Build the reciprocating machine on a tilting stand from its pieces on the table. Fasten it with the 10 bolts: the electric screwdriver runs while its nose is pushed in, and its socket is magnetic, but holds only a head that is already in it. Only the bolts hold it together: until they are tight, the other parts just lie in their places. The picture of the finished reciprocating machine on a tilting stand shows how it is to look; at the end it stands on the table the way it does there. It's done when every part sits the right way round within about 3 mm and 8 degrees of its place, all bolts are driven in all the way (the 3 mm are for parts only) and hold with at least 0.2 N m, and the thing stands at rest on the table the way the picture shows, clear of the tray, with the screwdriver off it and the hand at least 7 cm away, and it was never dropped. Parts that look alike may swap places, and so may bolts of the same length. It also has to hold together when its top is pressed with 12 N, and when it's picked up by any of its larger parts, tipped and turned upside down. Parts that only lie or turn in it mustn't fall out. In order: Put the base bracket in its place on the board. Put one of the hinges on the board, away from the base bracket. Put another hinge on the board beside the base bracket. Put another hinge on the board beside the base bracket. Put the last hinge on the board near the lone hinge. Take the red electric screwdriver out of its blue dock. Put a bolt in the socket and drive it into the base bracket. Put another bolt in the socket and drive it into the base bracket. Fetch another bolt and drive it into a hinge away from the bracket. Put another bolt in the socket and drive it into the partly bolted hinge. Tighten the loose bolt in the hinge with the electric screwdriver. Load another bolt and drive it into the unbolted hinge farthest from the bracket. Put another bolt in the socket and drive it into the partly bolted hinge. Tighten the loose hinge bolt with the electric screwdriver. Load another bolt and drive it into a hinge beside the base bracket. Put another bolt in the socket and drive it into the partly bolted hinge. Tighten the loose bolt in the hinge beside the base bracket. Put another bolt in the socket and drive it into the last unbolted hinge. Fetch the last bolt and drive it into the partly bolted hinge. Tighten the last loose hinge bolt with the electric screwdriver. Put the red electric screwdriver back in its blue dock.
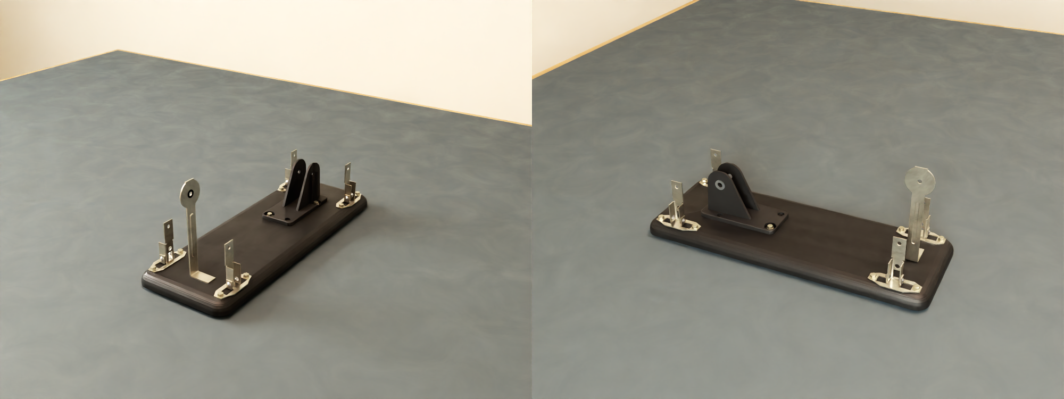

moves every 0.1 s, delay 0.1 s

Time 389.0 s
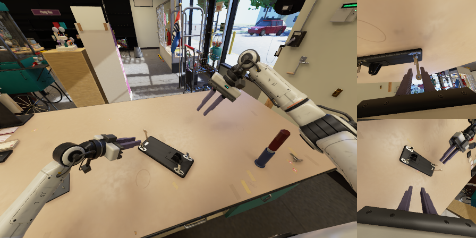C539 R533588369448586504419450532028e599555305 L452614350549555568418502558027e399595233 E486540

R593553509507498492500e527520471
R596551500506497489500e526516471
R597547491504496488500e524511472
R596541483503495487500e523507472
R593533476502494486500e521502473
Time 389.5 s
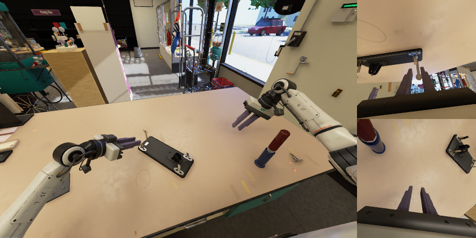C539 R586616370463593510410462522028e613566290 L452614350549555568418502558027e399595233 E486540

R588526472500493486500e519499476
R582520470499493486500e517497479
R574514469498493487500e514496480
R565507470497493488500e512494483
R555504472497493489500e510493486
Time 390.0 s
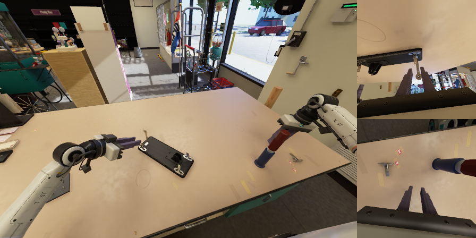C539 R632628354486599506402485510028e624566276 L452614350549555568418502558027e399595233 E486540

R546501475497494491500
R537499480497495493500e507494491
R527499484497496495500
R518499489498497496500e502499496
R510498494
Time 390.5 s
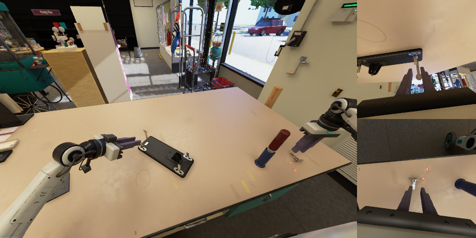C539 R653627342498600501400498500028e629561270 L452614350549555568418502558027e399595234 E486540

R503500498
hold
hold
hold
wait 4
R500504500
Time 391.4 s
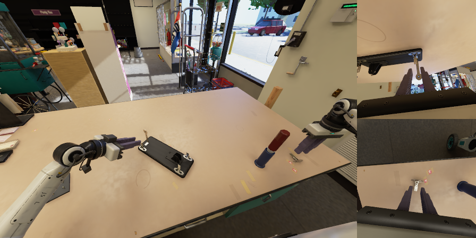C539 R655628341500600500400500499028e629562269 L452614350549555568418502558027e399595233 E486540

R500512500500499500500
R499518499499499500500
R500517500
R500511501
R500505501
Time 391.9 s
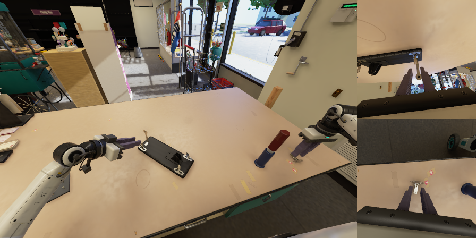C539 R655635341500600499400500498028e627564270 L452614350549555568418502558027e399595233 E486540

hold
hold
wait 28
R500504500
R501509500
R500510500
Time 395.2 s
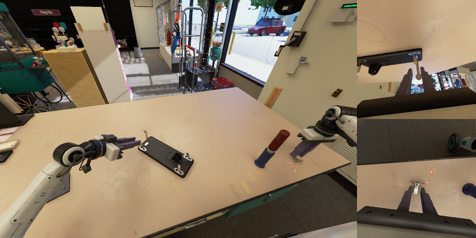C539 R655635341500600500400500498028e627565271 L452614350549555568418502558027e399595233 E486540

R500509500
R500508500
R500507501
R500504501
hold
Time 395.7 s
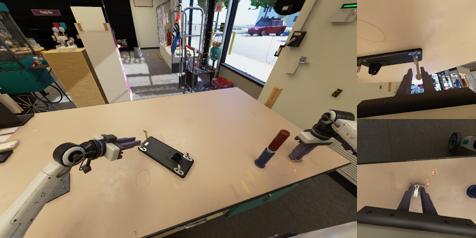C539 R655641341500600499400500498028e626567272 L452614350549555568418502558027e399595233 E486540

hold
R500500500500500500472
hold
hold
hold
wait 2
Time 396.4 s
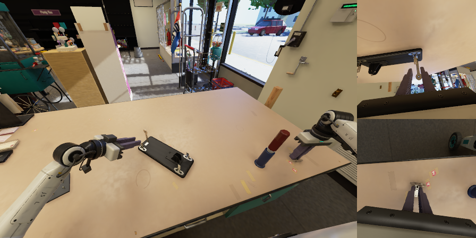C539 R655641341500600499400500498013e626567272 L452614350549555568418502558027e399595233 E486540

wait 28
R500499500
R500489500500498500500
R500477500500496500500
R499476499500485500500
R496484498500471500500e505493495
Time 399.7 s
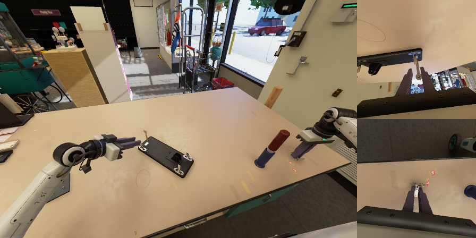C539 R655636341500600500400500495012e627565271 L452614350549555568418502558027e399595233 E486540

R495494498500464500500
R495500499500462500500
R495503500500461501500
R495504500500461501500
R494504500500461500500e501501499
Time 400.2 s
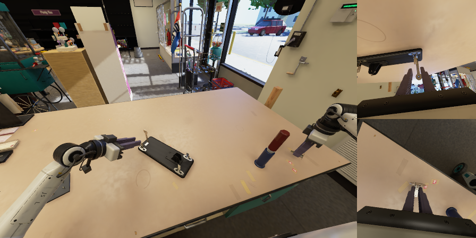C539 R652633341501600500425500434012e629562269 L452615350549555568418502558027e399595233 E486540

R494504500500461500500
R495504499500461500500
R496503500500461500500
R495503499500461500500
R495503500500461500500
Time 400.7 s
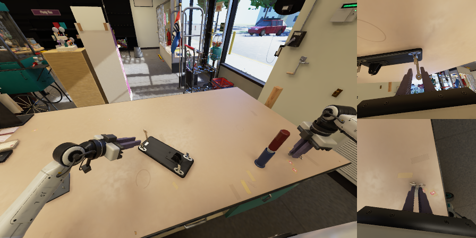C539 R649635340501600500491500400012e630560268 L452614350549555568418502558027e399595234 E486540

R495504499500461500500e500501499
R495503499500461500500
R495503499500463500500
R495503500500465500500
R496503500500470500500
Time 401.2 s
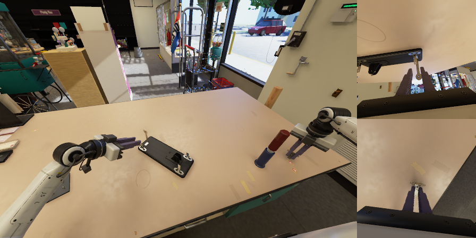C539 R647636340501600500555500417012e631560267 L452614350549555568418502558027e399595233 E486540

R497502500500475500500
R498501500500482500500
R499501500500488500500
R499501500500493500500
hold
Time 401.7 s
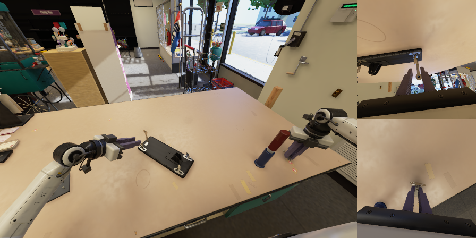C539 R645638339500600500588500453012e631559267 L452614350549555568418502558027e399595233 E486540

hold
hold
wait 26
R500502500500499500500
R500507500500498500500
R500509500500498499500
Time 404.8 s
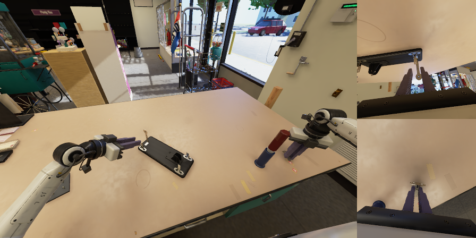C539 R645638339500600500590500456012e631559267 L452614350549555568418502558027e399595233 E486540

R501506500
R501503500
R500503499
R499503499
hold
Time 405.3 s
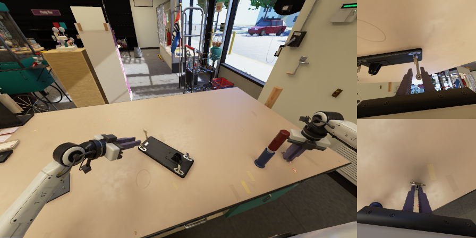C539 R645641339501600501590499457012e630560267 L452614350549555568418502558027e399595233 E486540

hold
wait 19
R500502500500500501515
hold
hold
hold
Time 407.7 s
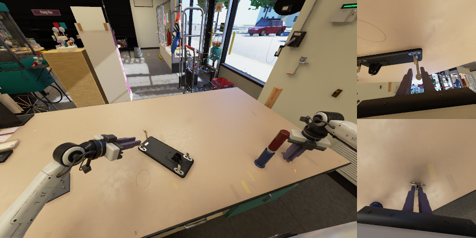C539 R645641339501600501590500457013e630560267 L452614350549555568418502558027e399595234 E486540

hold
hold
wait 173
R500495500
R500482500500501501500e503494497
R499473500502505504500
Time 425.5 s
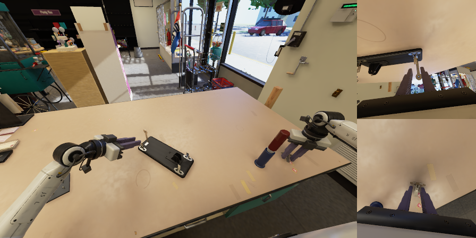C539 R645640339500600501590500457027e630560267 L452614350549555568418502558027e399595233 E486540

R497474501506513511500
R494478502508519518500e508490484
R494481503509522520500
R494483503509523520500
R495483502509523521500
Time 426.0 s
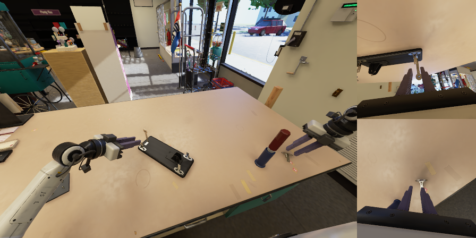C539 R642626341476596518569529434027e634555260 L452614350549555568418502558027e399595234 E486540

R496483501507522522500
R496484502505522522500
R496486503504523523500
R496488502502522524500
R497489502501522525500
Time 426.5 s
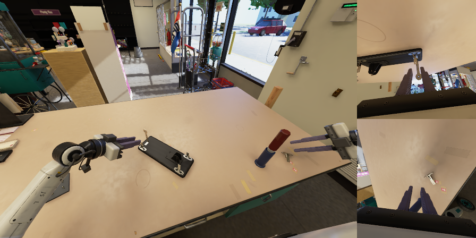C539 R640618342454578542522555420027e633566250 L452614350549555568418502558027e399595234 E486540

R498490503500522526500
R498491502499521526500
R498490503499520527500
R499491502498520528500
R499492501497520528500
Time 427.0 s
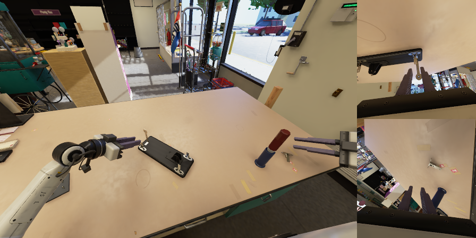C539 R638610344443549566454547425027e628576244 L452614350549555568418502558027e399595234 E486540

R499492501496519529500
R500493502495518530500
R501494502495518531500e482519489
R501495501495518531500
R501496501495517531500
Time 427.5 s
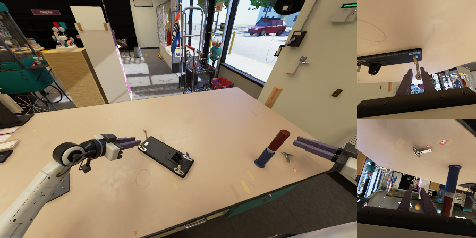C539 R639607345449524583415501447027e621587237 L452614350549555568418502558027e399595233 E486540

R502496500495517532500
R502497500495517532500
R503498500495516532500
R503499499495515533500
R503501499495515534500
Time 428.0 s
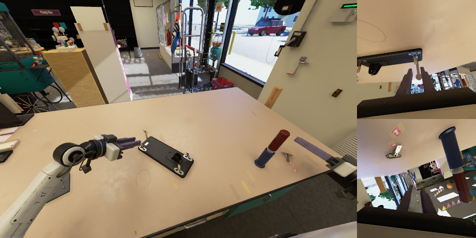C539 R641605346469508595420444478027e610596228 L452614350549555568418502558027e399595233 E486540

R503502499495515534500
R503502499495514534500
R503503499496514534500
R503504499496515534500
R503505498497515533500
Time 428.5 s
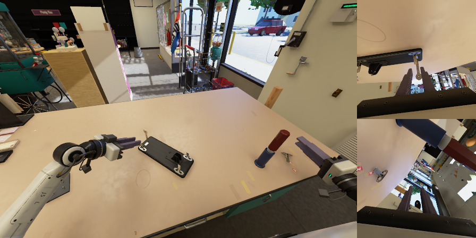C539 R643607345494504600470405502027e602599217 L452614350549555568418502558027e399595233 E486540

R503506498497515533500
R503508498497515534500
R503508498498515534500
R503508498498515534500
R503510498498516534500
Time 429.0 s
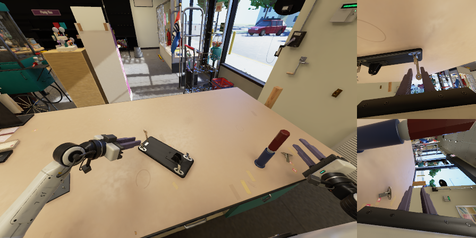C539 R645611344517514598536407507027e608590207 L452614350549555568418502558027e399595233 E486540

R502513497498517533500
R502516497498517533500
R502517497498517532500
R501519496498517532500e516485512
R500519496498518531500
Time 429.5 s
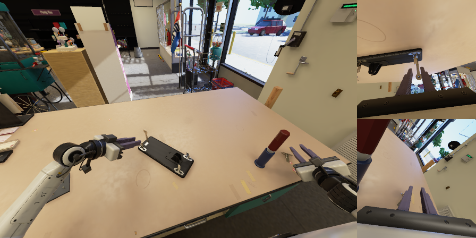C539 R646620342533534588584448489027e621575209 L452614350549555568418502558027e399595233 E486540

R500519497498517529500
R500517497498515527500
R500514498498513523500
R499511499499510518500
R499508500499507512500
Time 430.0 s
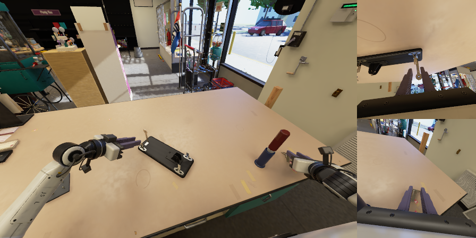C539 R645629340535554577593493463027e626571215 L452614350549555568418502558027e399595234 E486540

R500505499499505508500
hold
hold
hold
hold
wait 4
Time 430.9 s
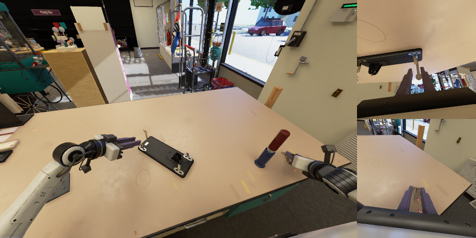C539 R645631340534558574590502457027e627571216 L452614350549555568418502558027e399595234 E486540

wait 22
R501502501
R503508504
R504513506
R503513506
R503510504e499504506
R502509503
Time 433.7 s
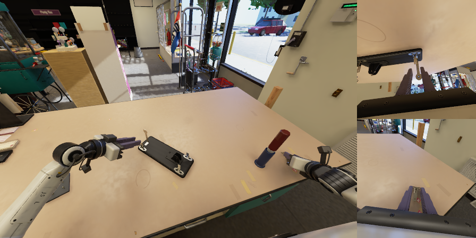C539 R647635342534558574590502457027e626574219 L452614350549555568418502558027e399595233 E486540

R501507503
R501504502
hold
hold
R500500499500501500473
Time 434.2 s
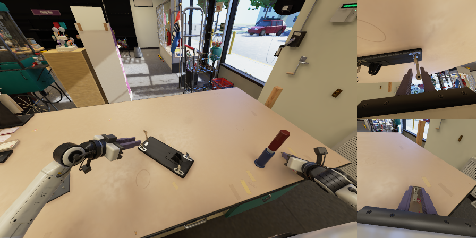C539 R647639343534558574590502457027e626575221 L452614350549555568418502558027e399595233 E486540

hold
R500500500
hold
hold
hold
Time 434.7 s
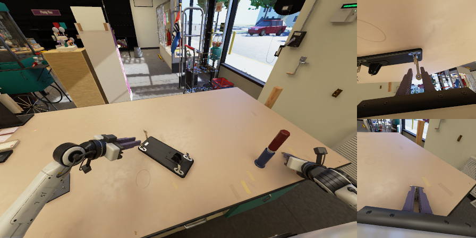C539 R647639343534558574590502456012e626576221 L452614350549555568418502558027e399595233 E486540

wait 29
R499496500
R498484500501499500500
R496470502502497501500
R489460505504494501500
R483455508506491501500e501491488
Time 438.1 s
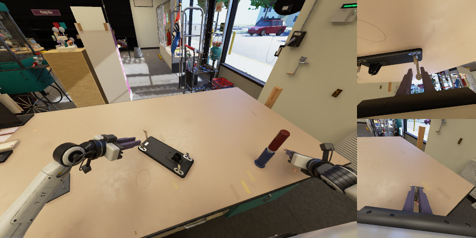C539 R646629344531557576591504460012e628572219 L452614350549555568418502558027e399595233 E486540

R479454510509488501500e496498486
R477454512511485502500e498494488
R476453513511484502500e502488492
R477456512510485501500e506482497
R479467510509487501500e509479500
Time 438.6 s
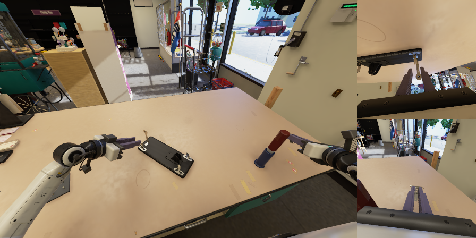C539 R633603350508543590598511486012e628566213 L452614350549555568418502558027e399595233 E486540

R482477508507488501500e508481503
R485480507506489501500e505488503
R485480507505489501500e502497504
R483482507505488500500e497514505
R480482507506486500500
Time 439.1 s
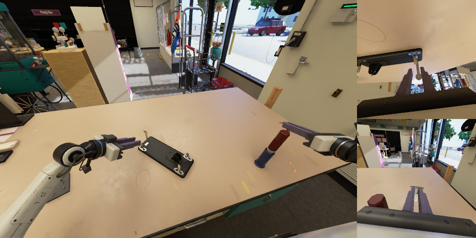C539 R624591354489533594599514507012e631559215 L452614350549555568418502558027e399595233 E486540

R479482507507484501500
R475481507507481500500
R471480507508477499500
R468480508508474499500
R467481508508473498500
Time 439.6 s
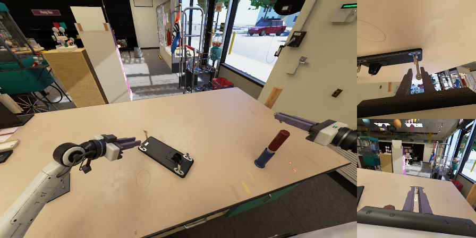C539 R611581358458521588591510541012e627575224 L452614350549555568418502558027e399595233 E486540

R468484506507473496500
R470489504507473494500
R471492504506473493500e509478547
R471495505505474491500
R475497504504478490500
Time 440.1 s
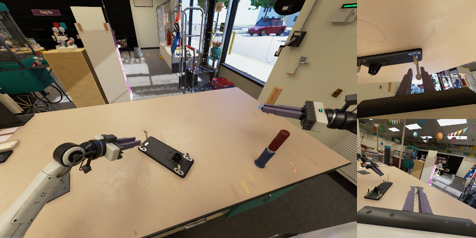C539 R591572361417516553553494585012e630572249 L452614350549555568418502558027e399595233 E486540

R481499503504482491500
R484501502503485492500
R485501503503486492500
R485502503503486491500e489492532
R485504504503486490500
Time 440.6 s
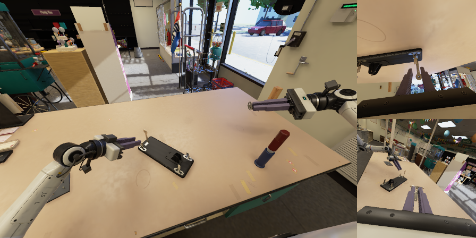C539 R581572362407529524520482596012e629561270 L452614350549555568418502558027e399595233 E486540

R485504504504486488500
R482507505505484485500
R480510506505482481500
R480512507506482479500
R481513508507483477500
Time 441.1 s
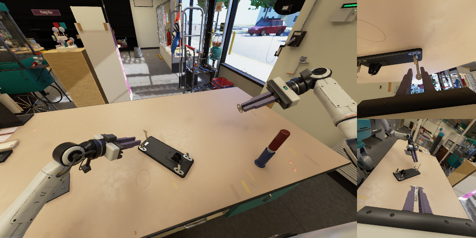C539 R572577364416554499482474595012e617557291 L452614350549555568418502558027e399595234 E486540

R482515508508486476500
R483517509509488476500
R484519510509489476500
R485519511510491476500
R487520511511493476500
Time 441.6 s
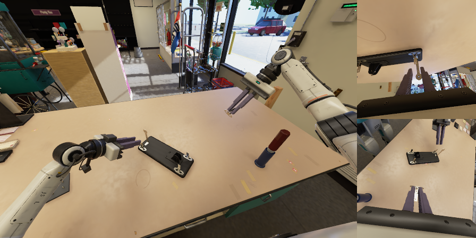C539 R563587369451587492447477582012e605551303 L452614350549555568418502558027e399595234 E486540

R488522511512494476500e493500504
R488524511512496477500
R489525511513497477500
R489528512514499478500
R489529513514500478500
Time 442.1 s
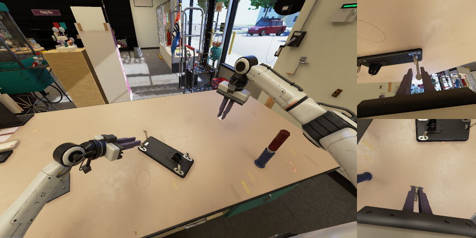C539 R557600375495599512432488572012e600553306 L452614350549555568418502558027e399595233 E486540

R488530513515501478500
R487531513516502479500
R488531512516502480500
R489529512517502480500
R489530510516502481500
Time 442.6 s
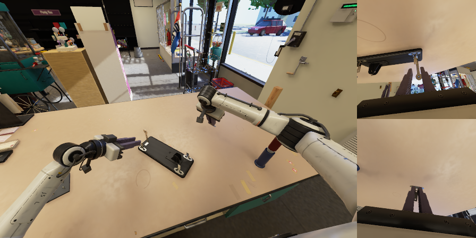C539 R551617383534585539430495572012e588561309 L452614350549555568418502558027e399595233 E486540

R490531508513501483500
R494529504509500489500
R498526501504500495500
R500520501501500499500
R500513501
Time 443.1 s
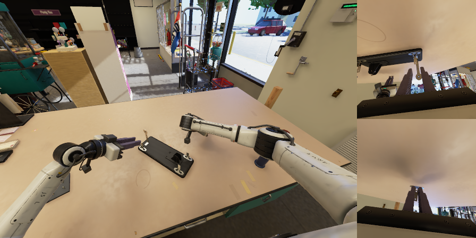C539 R548632386552567552431498572012e573570309 L452614350549555568418502558027e399595233 E486540

R500507500
hold
R501500500
hold
hold
